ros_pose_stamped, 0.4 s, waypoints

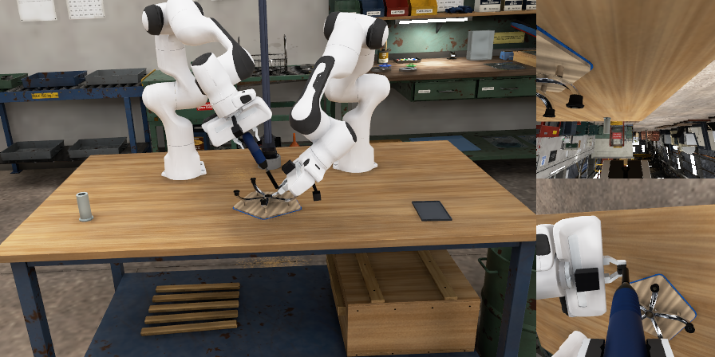R 585 -55 1050, 0 44 -90, 0 -90 -44, 31. L 584 38 888, 0 -77 -64, 100 0 0, 3. Camera 2078 5 1493, -93 -1 -36, 1 100 -4
right_pose: {position: {x: 0.5853, y: -0.0553, z: 1.0501}, orientation: {x: -0.974, y: 0.001, z: 0.001, w: 0.229}}
right_gripper: {position: 0.0308}
left_pose: {position: {x: 0.5835, y: 0.0380, z: 0.8882}, orientation: {x: 0.641, y: 0.639, z: -0.299, w: 0.300}}
left_gripper: {position: 0.0027}

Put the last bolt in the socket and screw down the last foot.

right_pose: {position: {x: 0.5849, y: -0.0550, z: 1.0503}, orientation: {x: -0.973, y: 0.000, z: 0.004, w: 0.229}}
right_gripper: {position: 0.0001}
left_pose: {position: {x: 0.5837, y: 0.0381, z: 0.8872}, orientation: {x: 0.641, y: 0.640, z: -0.299, w: 0.300}}
left_gripper: {position: 0.0236}
